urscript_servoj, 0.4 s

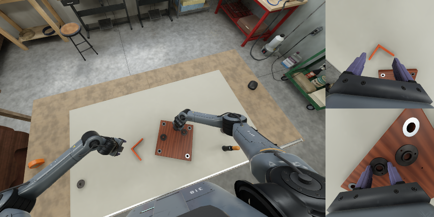R joints 35 29 -84 66 -46 -32 -4, 364 -198 45, 0 -1 -100, -90 -44 1, 44. L joints 41 53 -78 111 -72 -35 8, 322 250 231, 0 0 -100, 77 -64 0, 76. Torso joints 676. Base. Camera 213 -17 1023, 35 -11 -93, -30 -95 0
servoj([0.6071, 0.4996, -1.4680, 1.1561, -0.8074, -0.5641, -0.0682]) # right
rq_move(134) # right
servoj([0.7236, 0.9301, -1.3536, 1.9341, -1.2480, -0.6101, 0.1464]) # left
rq_move(50) # left
set_torso([0.676])
set_base([0.000, 0.000, 0.0000])

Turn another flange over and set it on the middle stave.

servoj([0.6119, 0.5208, -1.4575, 1.2023, -0.8339, -0.5809, -0.0453]) # right
